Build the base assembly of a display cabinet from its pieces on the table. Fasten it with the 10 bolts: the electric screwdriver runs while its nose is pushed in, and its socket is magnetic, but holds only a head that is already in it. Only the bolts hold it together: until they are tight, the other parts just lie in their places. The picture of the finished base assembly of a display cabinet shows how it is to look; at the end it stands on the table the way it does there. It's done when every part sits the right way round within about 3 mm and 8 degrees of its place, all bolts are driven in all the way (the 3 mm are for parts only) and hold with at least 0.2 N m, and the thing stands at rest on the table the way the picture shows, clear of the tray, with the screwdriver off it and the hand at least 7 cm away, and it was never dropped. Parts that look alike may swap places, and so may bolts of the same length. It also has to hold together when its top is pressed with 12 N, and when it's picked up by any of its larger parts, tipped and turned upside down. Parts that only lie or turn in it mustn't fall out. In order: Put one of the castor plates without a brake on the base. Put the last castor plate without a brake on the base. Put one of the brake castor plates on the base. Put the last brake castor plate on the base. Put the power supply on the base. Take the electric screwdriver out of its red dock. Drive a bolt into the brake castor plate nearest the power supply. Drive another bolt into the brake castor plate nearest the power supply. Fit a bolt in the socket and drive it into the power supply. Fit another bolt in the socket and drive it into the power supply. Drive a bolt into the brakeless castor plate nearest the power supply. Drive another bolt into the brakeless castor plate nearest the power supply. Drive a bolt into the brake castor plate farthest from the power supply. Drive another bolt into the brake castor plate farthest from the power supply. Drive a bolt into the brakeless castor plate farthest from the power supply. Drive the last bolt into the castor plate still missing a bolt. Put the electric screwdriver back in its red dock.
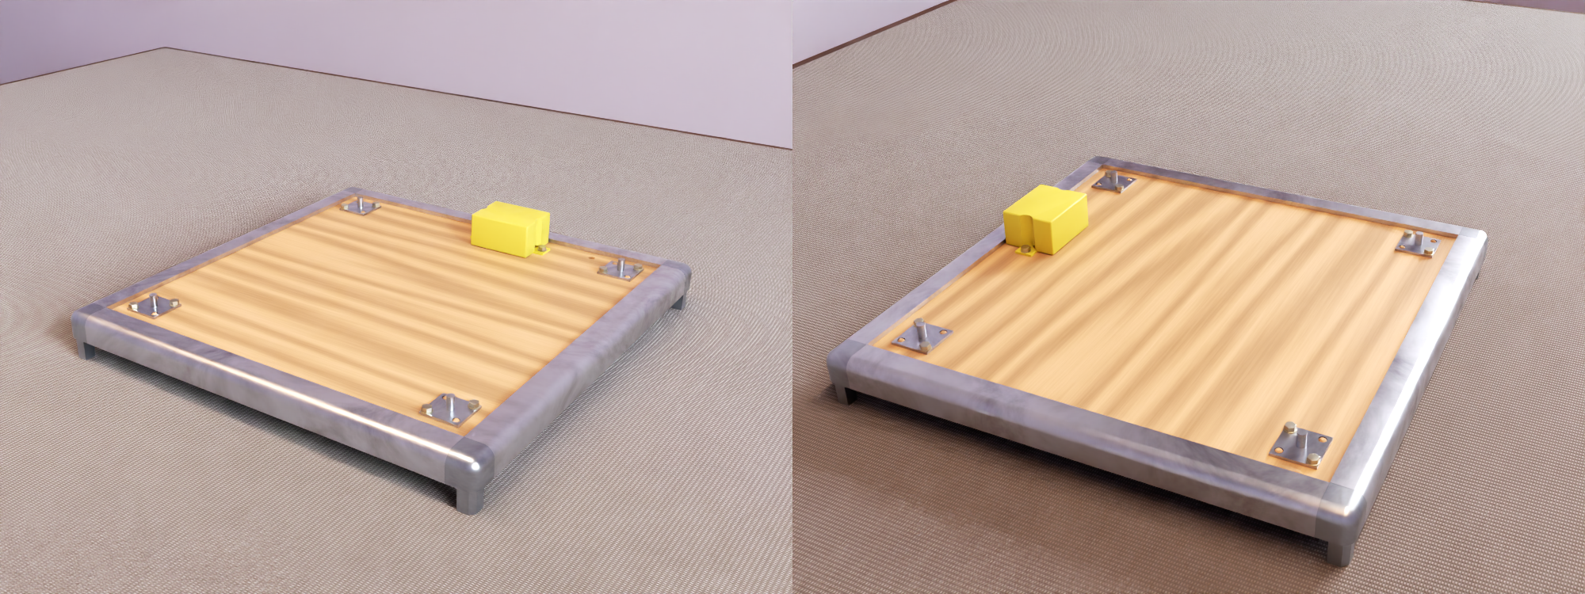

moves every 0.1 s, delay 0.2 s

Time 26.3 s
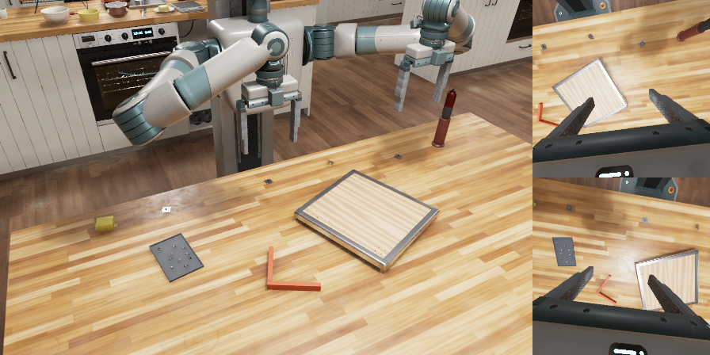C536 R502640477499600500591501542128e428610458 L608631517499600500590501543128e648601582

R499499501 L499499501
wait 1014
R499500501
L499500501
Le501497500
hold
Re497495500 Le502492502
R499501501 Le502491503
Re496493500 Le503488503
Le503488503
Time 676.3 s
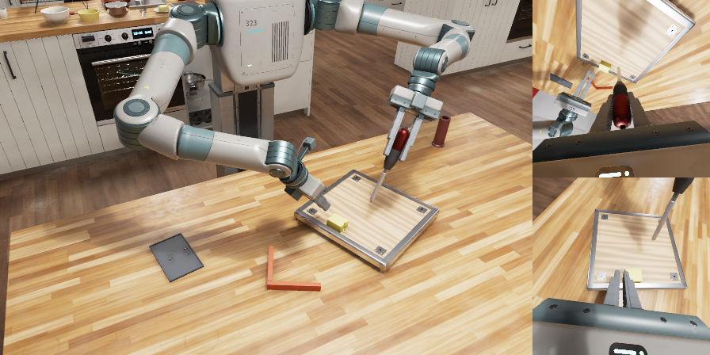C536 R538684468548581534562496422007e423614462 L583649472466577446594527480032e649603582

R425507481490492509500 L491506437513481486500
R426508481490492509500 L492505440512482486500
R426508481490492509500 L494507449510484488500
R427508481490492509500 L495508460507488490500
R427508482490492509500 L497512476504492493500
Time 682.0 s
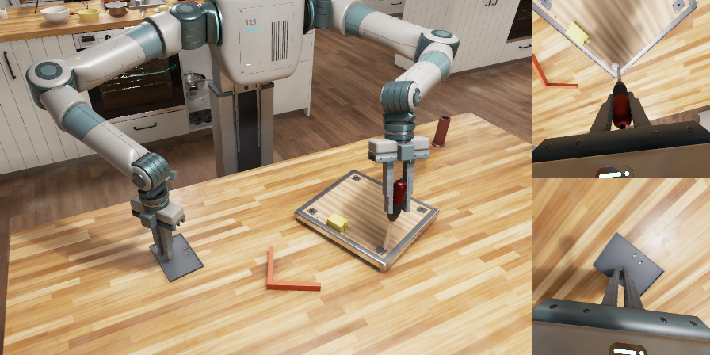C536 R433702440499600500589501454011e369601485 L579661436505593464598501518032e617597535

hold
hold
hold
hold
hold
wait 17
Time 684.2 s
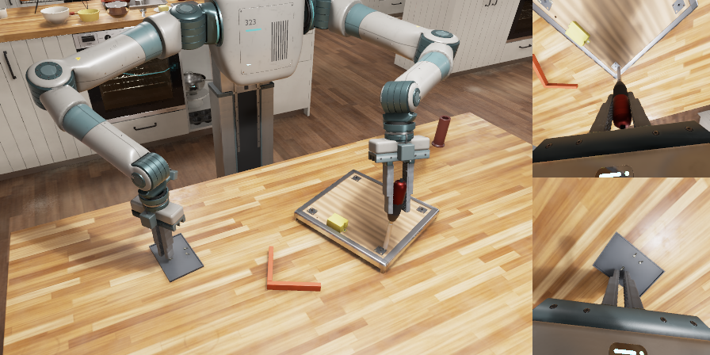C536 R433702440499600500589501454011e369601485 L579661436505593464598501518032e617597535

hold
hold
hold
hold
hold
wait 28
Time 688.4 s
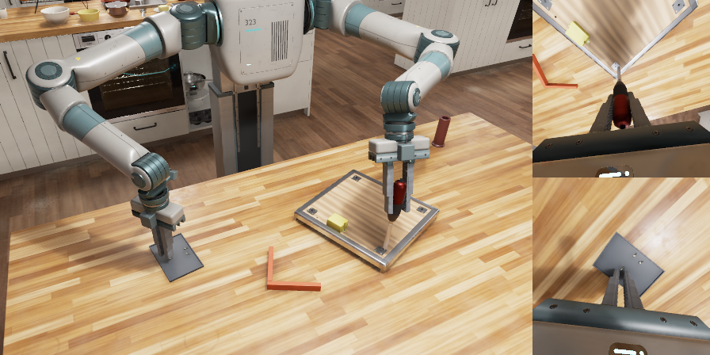C536 R433702440499600500589501454011e369601485 L579661436505593464598501518032e617597535

hold
hold
hold
hold
hold
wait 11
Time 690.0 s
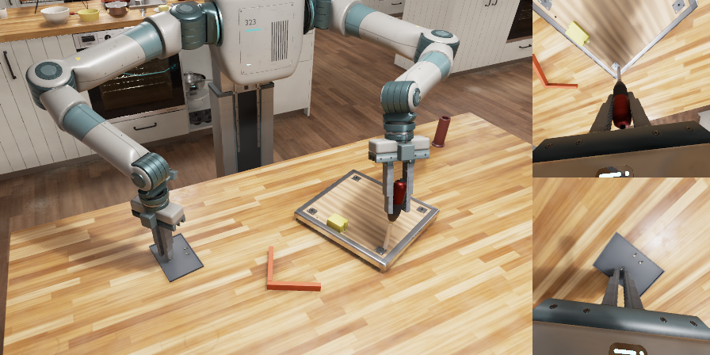C536 R433702440499600500589501454011e369601485 L579661436505593464598501518032e617597535

hold
R502499504500501500500 L501498502
R506500511499503500500 L502499502
R509501517499504500500
R509503517499505500500 L502500502
R507504514 L502500502
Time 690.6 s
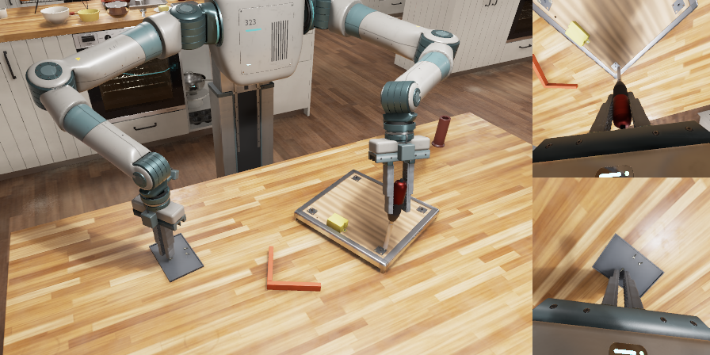C536 R434702441499600500588501453011e369601485 L579661436505593464598501518032e618597535

R505504508 L502501502
R503503504 L501502502
R502502502 L501502502
R501502501 L501502502
R501502502
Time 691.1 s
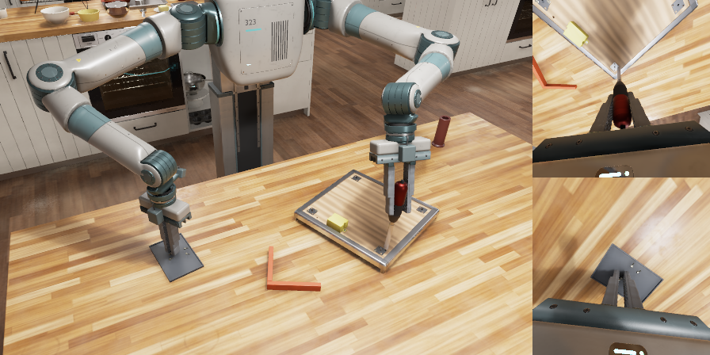C536 R436704445499600500587500450011e369602485 L579662437505593464598501518032e618597535

hold
R500501502
hold
R500500501
hold
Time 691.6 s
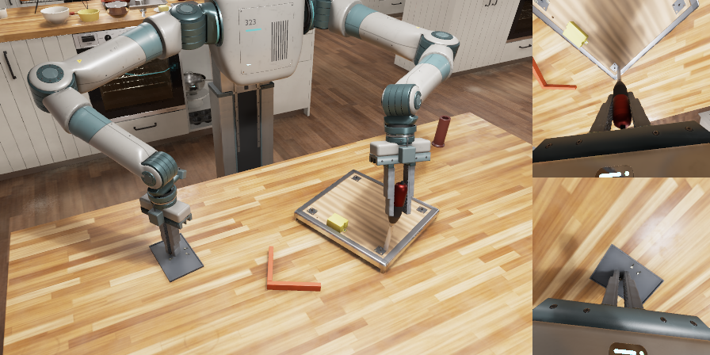C536 R437705445499600500587500450011e370602485 L580663437505593464598501518032e618598535

hold
R500500501500500500496
hold
R500500501500500500497
hold
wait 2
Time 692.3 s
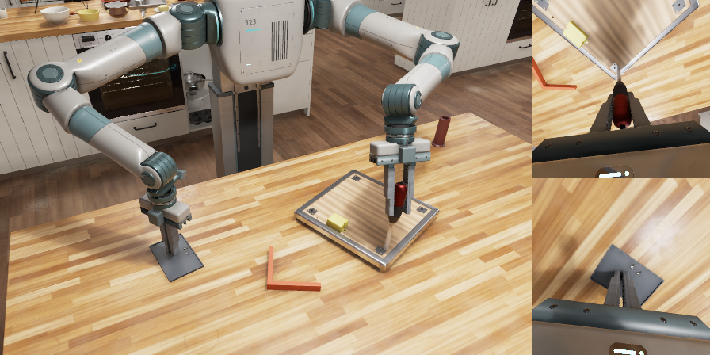C536 R436705445500600500586500450006e370602485 L580663437505593464598502518032e618598535

hold
R500498503
R499497505
R497497508
R496498510
hold
R498500506
hold
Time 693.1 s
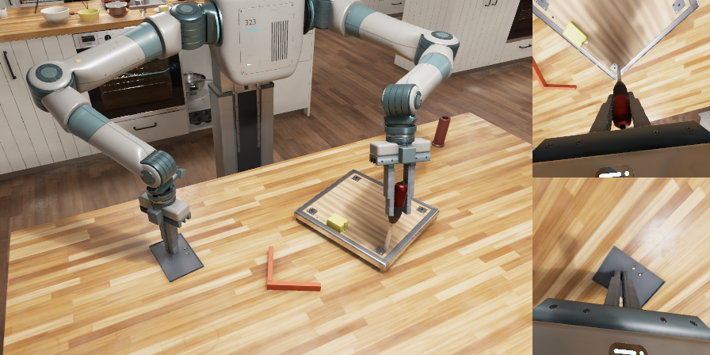C536 R436704446499600500587500450006e368602486 L580663437505593464598501518032e618598535

R499500502500500500505
hold
hold
hold
hold
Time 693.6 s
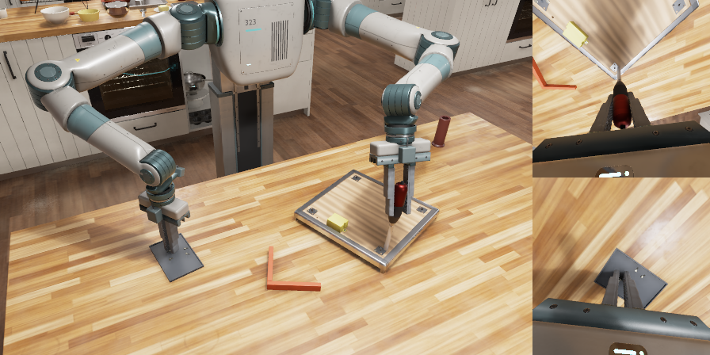C536 R435705448500600500587500450011e368602486 L580663437505593464598501518032e618598535

hold
R500497501
R500493500
R500488498
R498487494
R495488491
R493491488
R493493488
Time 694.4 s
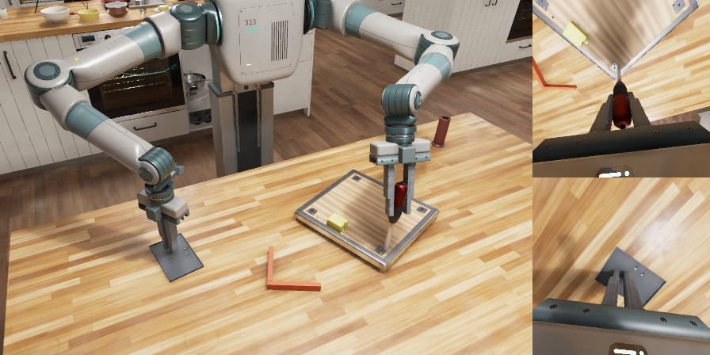C536 R435702447500600500587500450011e367601487 L580663437505593464598501518032e618598535

hold
hold
hold
hold
R500499501
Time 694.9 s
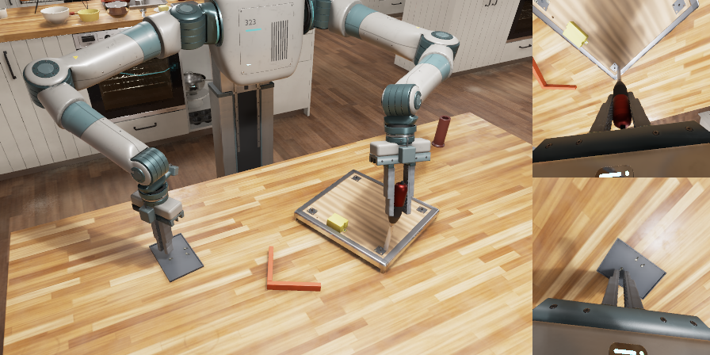C536 R432700443500600500587500450011e367600487 L580663437505593464598501518032e618598535

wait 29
R500499501499502500500 L500499502
R499499501499509501500 L500501502
R498499502498518503503e503499496 L500502502
R497500503496528504500 L500504501
R496501503495533505496 L500505501
R496501502495531504500
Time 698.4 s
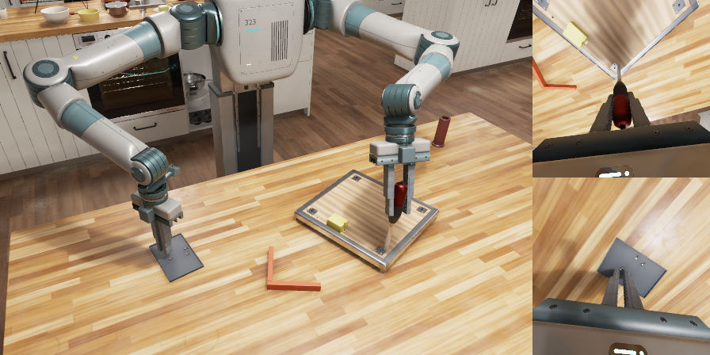C536 R432701443499600499583501444014e367600487 L579663437505593464598501518032e618598535

R496501502496524503500 L501504501
R498500502498515502500
L501504502
R500499501 L501504502
hold
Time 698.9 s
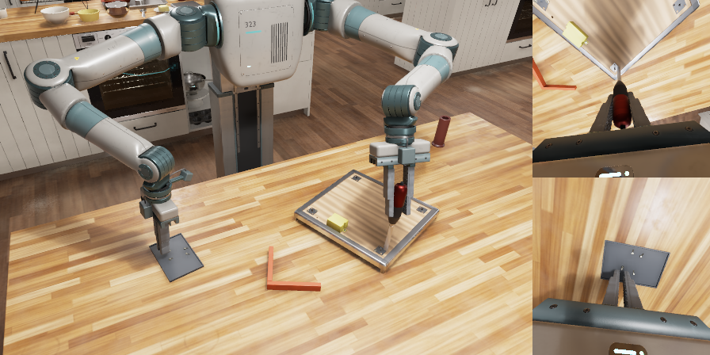C536 R430701443493600495557500418010e367601486 L579664437505593464598501518032e618599535

hold
L501504502
hold
L501504501
hold
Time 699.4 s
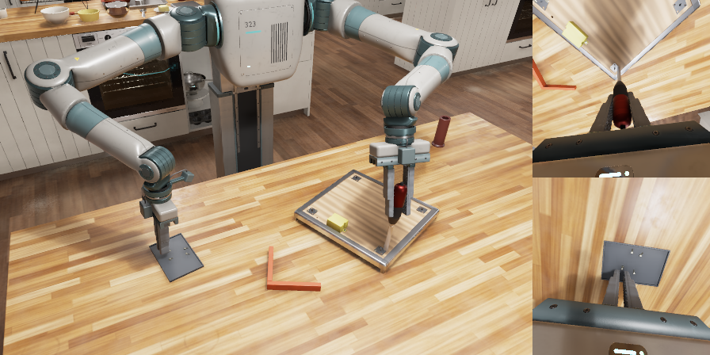C536 R430701444492600495555500416010e368601486 L579664437505593464598501518032e618599535

hold
hold
L501504502
hold
hold
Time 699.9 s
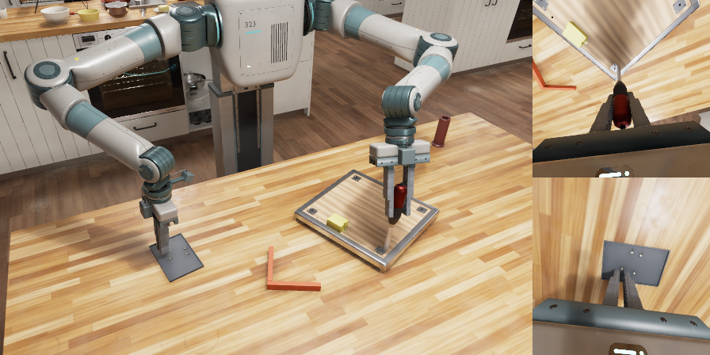C536 R430701443492600496555501416010e368601486 L579664437505593464598501518032e618599535

hold
L501504501
L501505501
hold
hold
